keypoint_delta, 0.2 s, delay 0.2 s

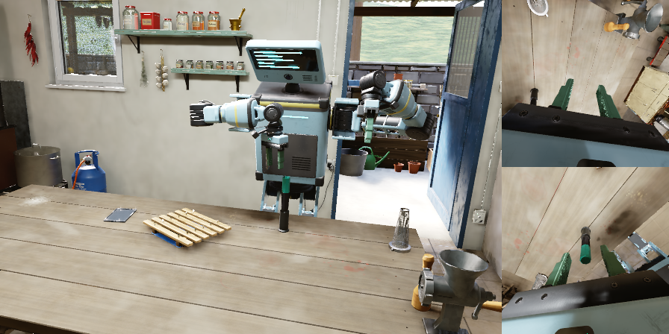R 108 395 1510, 7 100 2, -61 3 79, 56. L 422 250 1359, -10 91 -41, -22 -42 -88, 44. Base. Camera 691, 1 26 97, 100 -3 0

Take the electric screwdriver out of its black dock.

R556503521488503500479499492 L500500500 B500500500
